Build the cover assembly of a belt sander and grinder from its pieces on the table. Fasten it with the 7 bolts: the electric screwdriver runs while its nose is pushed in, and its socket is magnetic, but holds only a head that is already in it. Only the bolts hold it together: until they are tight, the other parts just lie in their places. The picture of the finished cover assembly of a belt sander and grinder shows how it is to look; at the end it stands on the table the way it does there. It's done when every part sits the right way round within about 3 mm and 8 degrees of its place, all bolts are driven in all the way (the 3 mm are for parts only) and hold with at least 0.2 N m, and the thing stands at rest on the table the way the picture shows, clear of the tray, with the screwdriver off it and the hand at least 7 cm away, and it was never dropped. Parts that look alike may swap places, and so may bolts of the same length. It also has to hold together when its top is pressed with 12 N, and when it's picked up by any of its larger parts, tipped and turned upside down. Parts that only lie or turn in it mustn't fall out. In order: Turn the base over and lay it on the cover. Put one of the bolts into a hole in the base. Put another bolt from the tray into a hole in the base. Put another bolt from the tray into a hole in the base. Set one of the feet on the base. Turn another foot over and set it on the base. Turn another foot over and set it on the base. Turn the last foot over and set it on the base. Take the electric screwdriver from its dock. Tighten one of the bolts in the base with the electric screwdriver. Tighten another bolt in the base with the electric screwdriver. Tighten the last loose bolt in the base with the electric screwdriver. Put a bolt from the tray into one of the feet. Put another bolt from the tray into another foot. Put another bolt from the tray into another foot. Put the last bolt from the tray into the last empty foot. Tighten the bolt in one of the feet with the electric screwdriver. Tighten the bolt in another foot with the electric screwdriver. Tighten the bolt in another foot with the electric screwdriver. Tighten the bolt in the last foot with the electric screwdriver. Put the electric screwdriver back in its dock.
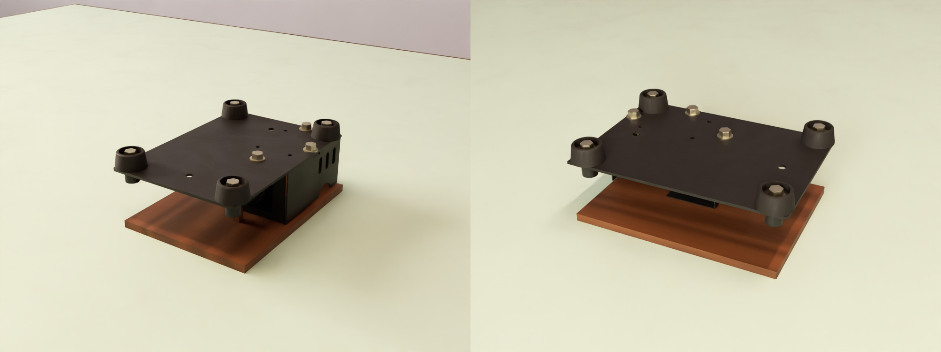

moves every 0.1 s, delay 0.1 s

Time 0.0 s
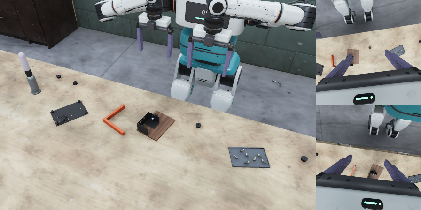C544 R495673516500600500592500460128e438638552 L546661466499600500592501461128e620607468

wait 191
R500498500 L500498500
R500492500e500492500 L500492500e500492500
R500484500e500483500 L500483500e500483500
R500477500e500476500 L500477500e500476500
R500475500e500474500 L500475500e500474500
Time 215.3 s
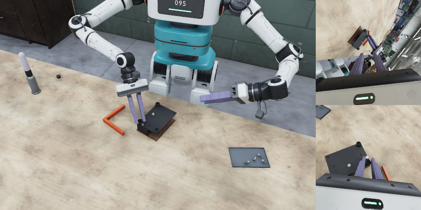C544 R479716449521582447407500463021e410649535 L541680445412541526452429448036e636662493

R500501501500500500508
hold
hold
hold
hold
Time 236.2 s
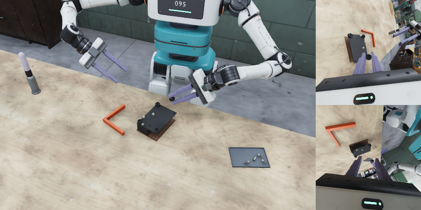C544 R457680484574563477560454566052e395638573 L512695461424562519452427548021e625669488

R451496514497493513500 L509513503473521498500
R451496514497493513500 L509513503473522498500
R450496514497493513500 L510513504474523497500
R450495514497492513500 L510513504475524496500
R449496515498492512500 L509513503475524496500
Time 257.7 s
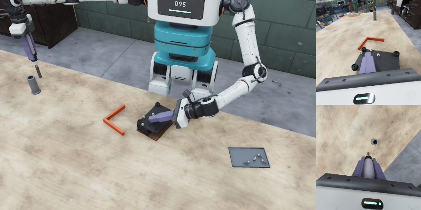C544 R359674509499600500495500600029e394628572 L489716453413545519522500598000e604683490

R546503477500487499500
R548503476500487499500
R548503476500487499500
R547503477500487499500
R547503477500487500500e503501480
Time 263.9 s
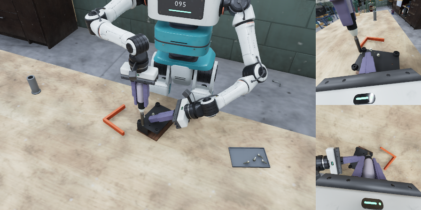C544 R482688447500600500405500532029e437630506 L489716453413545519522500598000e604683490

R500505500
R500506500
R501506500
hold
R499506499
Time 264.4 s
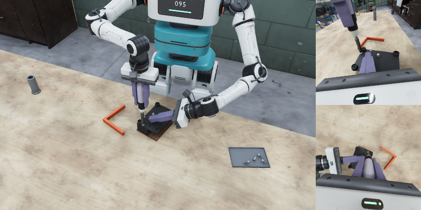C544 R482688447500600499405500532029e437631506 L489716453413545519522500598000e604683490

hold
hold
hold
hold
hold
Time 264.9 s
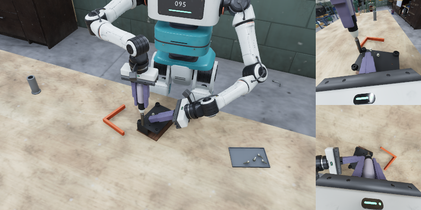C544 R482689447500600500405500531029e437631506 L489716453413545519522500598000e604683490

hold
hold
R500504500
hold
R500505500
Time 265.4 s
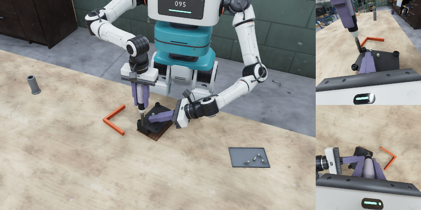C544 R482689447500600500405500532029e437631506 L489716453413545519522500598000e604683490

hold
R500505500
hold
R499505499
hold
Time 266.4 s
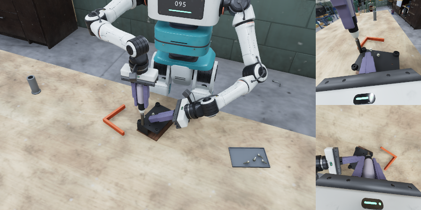C544 R482689447500600500405500531029e436631506 L489716453413545519522500598000e604683490

R500505499
R500506499
hold
R499505500
R499505500
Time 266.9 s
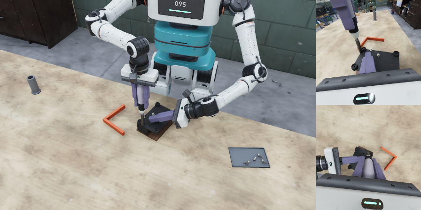C544 R482690447500600500405500531029e437632506 L489716453413545519522500598000e604683490

R499505499
R500505499
R500505499
hold
R499505500
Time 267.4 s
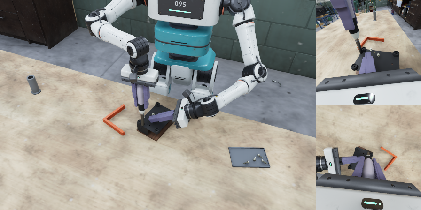C544 R482690447500600500405500532029e437632506 L489716453413545519522500598000e604683490

hold
R499505499
R500505499
hold
R500505500
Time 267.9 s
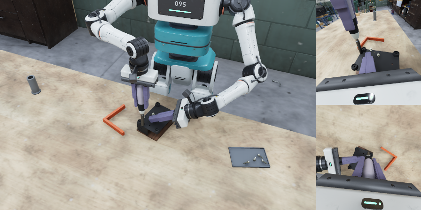C544 R482691447500600500405500532029e436632506 L489716453413545519522500598000e604683490

R500505500
hold
R500505499
hold
R500506499
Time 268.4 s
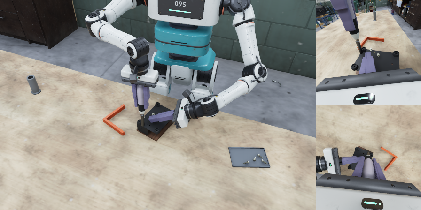C544 R482691447500600500405500532029e436632506 L489716453413545519522500598000e604683490

hold
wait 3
R500506499
hold
hold
hold
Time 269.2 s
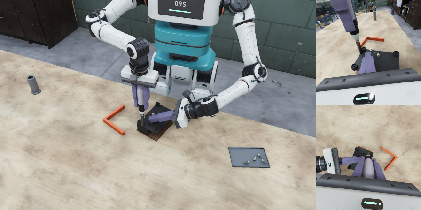C544 R482691447500600500405500531029e437632506 L489716453413545519522500598000e604683490

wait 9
R500502500
R499497500
R499493500
R500489500
R501485505
R502488513
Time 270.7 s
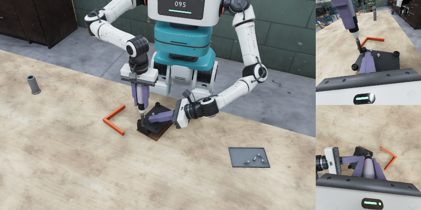C544 R482689447500600500405500532029e436631506 L489716453413545520522500598000e604683490

R502494522
R503497528
R503499527
R502500520
R501500511
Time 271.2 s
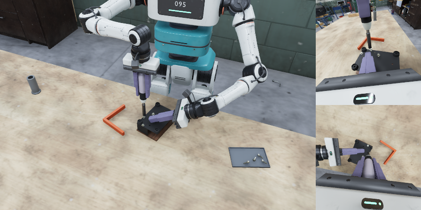C544 R483685459500600499405500531029e429631510 L489716453413545519522500598000e604683490

hold
hold
R500500500
hold
hold
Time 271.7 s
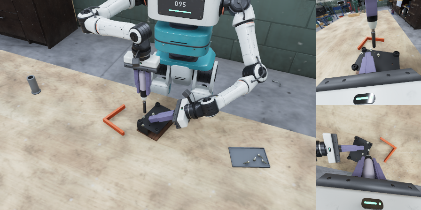C544 R483685462500600500405500532029e428631511 L489716453413545520522500598000e604683490

hold
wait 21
R498501495
R497502489
R497503489
R498502493
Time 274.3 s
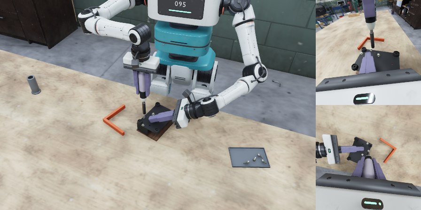C544 R483686460500600500405500532029e429631510 L489716453413545519522500598000e604683490

R499502497
R500502498
R500502499
hold
R500501500
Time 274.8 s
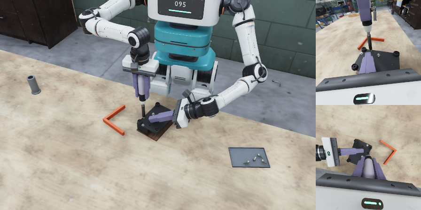C544 R482687458500600500405500532029e430632510 L489716453413545519522500598000e604683490

R500502499
R500502499
R500504500
hold
R499505501
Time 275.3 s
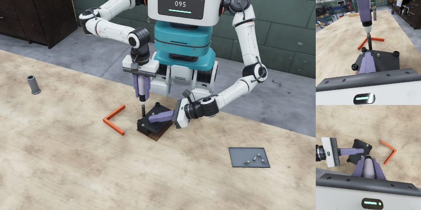C544 R482688458500600500405500532029e430632510 L489716453413545519522500598000e604683490

hold
R500505501
R500505500
R501506500
R501506500
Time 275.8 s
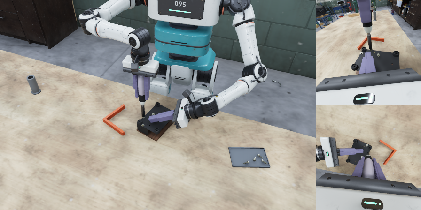C544 R482688458499600500405499532029e429632510 L489716453413545519522500598000e604683490

hold
hold
hold
hold
hold
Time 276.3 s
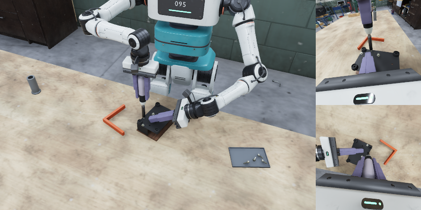C544 R482689458500600500405500532029e429633510 L489716453413545519522500598000e604683490

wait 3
R500505499
R500506499
R500507499
R500507500
hold
hold
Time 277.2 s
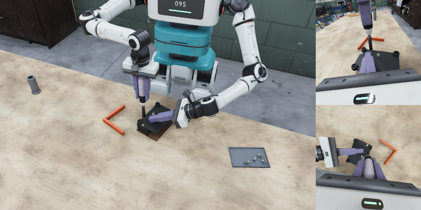C544 R482690458500600500405500532029e429633510 L489716453413545519522500598000e604683490

R499506499
hold
R499506499
hold
hold
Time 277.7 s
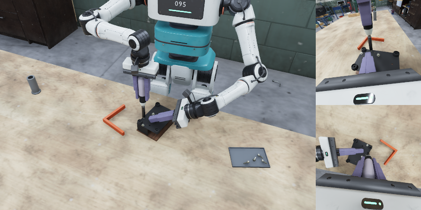C544 R482690458500600500405500531029e429633510 L489716453413545519522500598000e604683490

R499506499
hold
hold
hold
hold
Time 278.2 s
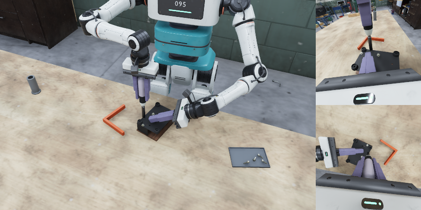C544 R482690458500600500405500531029e429633510 L489716453413545519522500598000e604683490

R499506499
R499507499
hold
R500506499
hold
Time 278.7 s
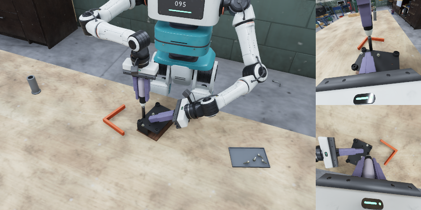C544 R482691458500600500405500531029e429633510 L489716453413545519522500598000e604683490

hold
hold
hold
R500506499
hold
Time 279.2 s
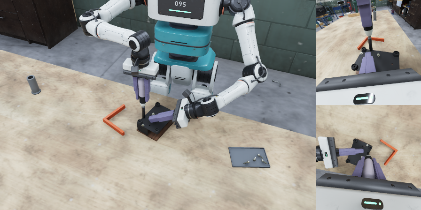C544 R482691458500600500405500531029e429633510 L489716453413545519522500598000e604683490

hold
R499506499
hold
hold
hold
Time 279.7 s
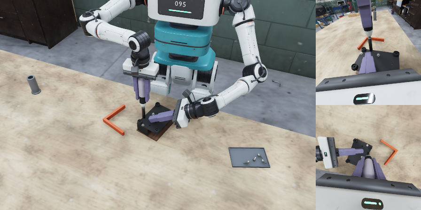C544 R482691458500600500405500531029e429634510 L489716453413545519522500598000e604683490

R500506499
R500507499
R500506499
hold
hold
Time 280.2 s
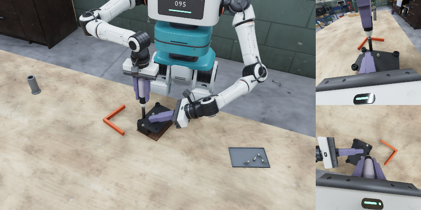C544 R482691458500600500405500531029e429634510 L489716453413545519522500598000e604683490

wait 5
R500504499
R500500499
R500495499
R500491499
R502487500
R508486505500500500500
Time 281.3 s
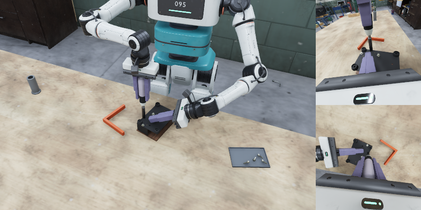C544 R482690458500600500405500532029e429633510 L489716453413545520522500598000e604683490

R514491510
R520495513
R522498514
R519500512
R512500507
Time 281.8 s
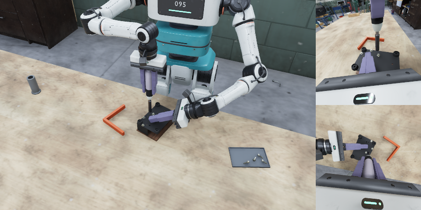C544 R490685463500600500405500532029e432631509 L489716453413545520522500598000e604683490

R505499503
hold
hold
hold
hold
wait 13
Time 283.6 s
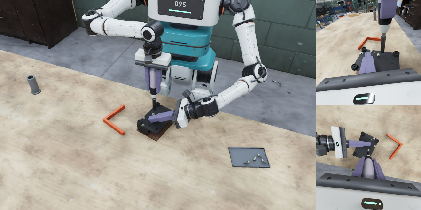C544 R494685465500600500405500532029e433631508 L489716453413545520522500598000e604683490

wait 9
R499501496
R497502490
R496503490
R497502494
R499502497
R499501498
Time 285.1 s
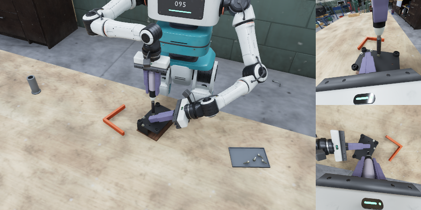C544 R492686462500600501405500531029e434632507 L489716453413545520522500598000e604683490

R500502499
R500502499
R500502499
R500502499
hold
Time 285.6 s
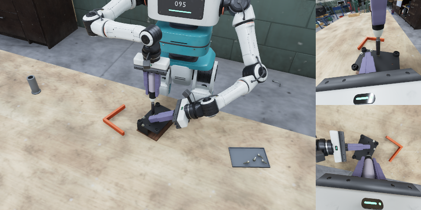C544 R492687462500600500405500532029e434632507 L489716453413545519522500598000e604683490

R500503500
R500504500
R500505500
hold
R500505500
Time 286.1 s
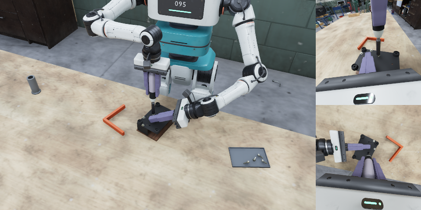C544 R493688462500600500405500532029e434632507 L489716453413545519522500598000e604683490

hold
R500505500
R501505500
R501506499
R500506499
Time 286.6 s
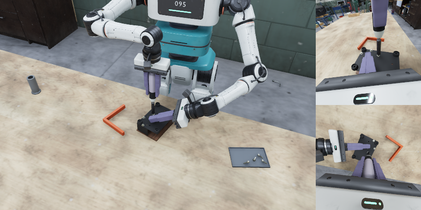C544 R493688462500600501405500531029e434633507 L489716453413545519522500598000e604683490

hold
hold
hold
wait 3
R500504499
R500506499
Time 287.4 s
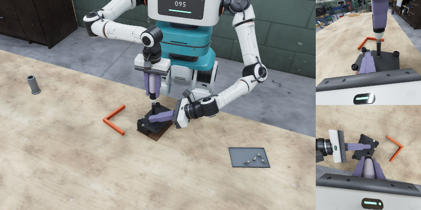C544 R493689462500600500405500532029e434633507 L489716453413545519522500598000e604683490

hold
R499507499
hold
hold
R500506499
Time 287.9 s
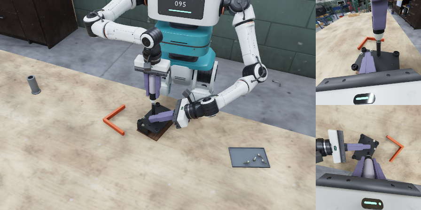C544 R493690462500600501405500531029e434633507 L489716453413545519522500598000e604683490

hold
hold
hold
hold
R500506499
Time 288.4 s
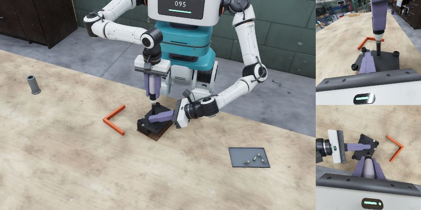C544 R493690462500600501405499531029e434633507 L489716453413545519522500598000e604683490

hold
hold
hold
R500506499
hold
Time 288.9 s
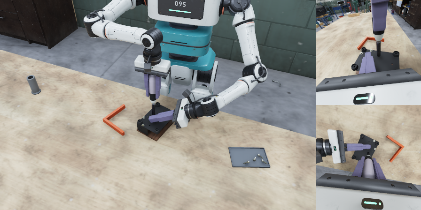C544 R493690462500600501405499531029e435633507 L489716453413545519522500598000e604683490

R500506500
hold
hold
hold
hold
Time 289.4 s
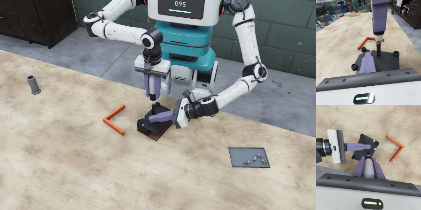C544 R493691462500600500405499531029e434634507 L489716453413545519522500598000e604683490

R499506499
hold
R499506500
hold
hold
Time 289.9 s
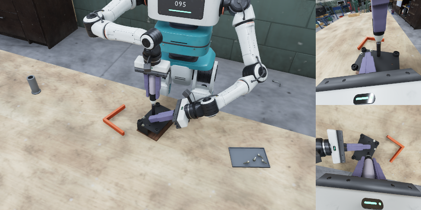C544 R493691462500600500405500531029e434634508 L489716453413545519522500598000e604683490

R500506499
hold
hold
hold
R500506499
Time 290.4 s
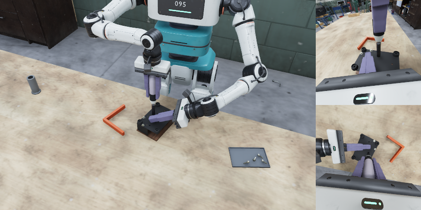C544 R493691462500600501405500531029e434634508 L489716453413545519522500598000e604683490

hold
hold
hold
hold
hold
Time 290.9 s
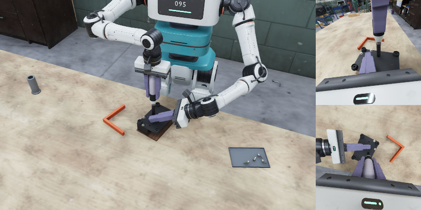C544 R493691462500600501405499531029e434634508 L489716453413545519522500598000e604683490

hold
hold
hold
hold
hold
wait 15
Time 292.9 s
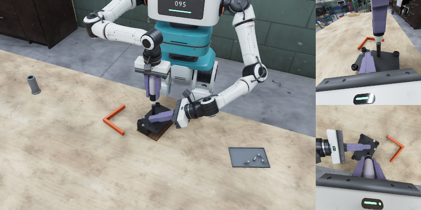C544 R493691462500600501405499531029e434634507 L489716453413545519522500598000e604683490

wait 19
R500502499
R500496499
R500491499
R500486500
R491482502
R477486506
